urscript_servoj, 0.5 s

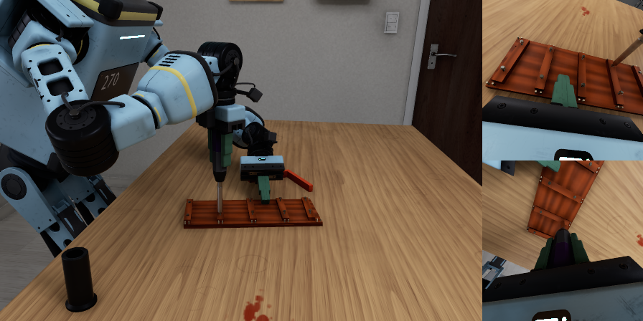R joints 74 47 -45 118 71 -113 8, 437 -258 152, 0 0 -100, 75 -67 0, 30. L joints 73 5 -71 67 -96 32 -45, 532 -166 23, 17 -85 -50, -98 -19 -1, 0. Torso joints 421. Base. Camera 581 -1079 431, -11 94 -32, 99 12 1
servoj([1.2893, 0.8241, -0.7791, 2.0649, 1.2424, -1.9655, 0.1394]) # right
rq_move(186) # right
servoj([1.2673, 0.0881, -1.2355, 1.1667, -1.6788, 0.5660, -0.7897]) # left
rq_move(255) # left
set_torso([0.421])
set_base([0.000, 0.000, 0.0000])

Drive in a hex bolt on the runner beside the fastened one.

servoj([1.4695, 0.8864, -0.9627, 2.0630, 1.3496, -1.8715, -0.0657]) # right
rq_move(255) # right
servoj([1.2670, 0.0792, -1.2485, 1.1368, -1.6867, 0.5780, -0.7880]) # left
set_torso([0.420])
